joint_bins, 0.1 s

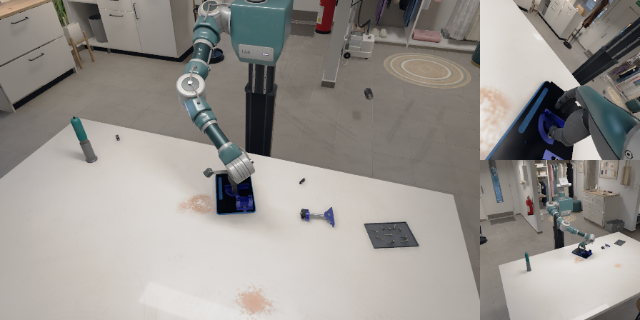R joints 65 -2 -101 48 -82 101 30, 448 36 36, -6 -1 -100, -92 -39 6, 36, tips 15 21 124, 24 72 125, 6 72 126, -10 40 66, -21 39 59. Torso joints 765. Base. Camera 1220 302 886, -71 -22 -66, -30 95 0

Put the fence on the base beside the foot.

128 129 128 129 128 128 128 95 128 128 128 128 128 128 128 128 128 128 128 128 128 128 128 128 128 128 128
